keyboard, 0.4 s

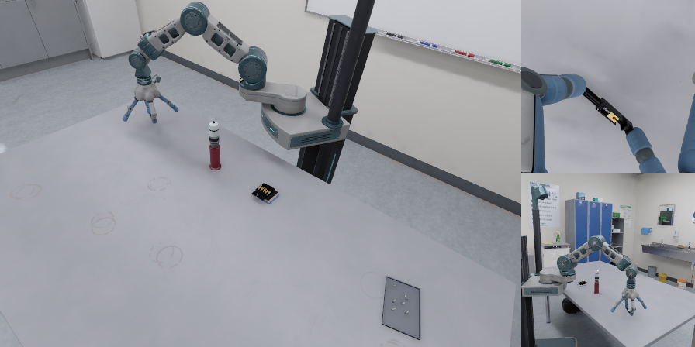R -449 738 1169, 0 100 0, 48 0 -88, 66, tips 0 -43 157, 114 0 146, 0 42 158, -114 0 146. Base. Camera 785, 5 67 74, 100 -7 0

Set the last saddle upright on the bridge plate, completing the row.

> d21 r2 s74 q10 x14
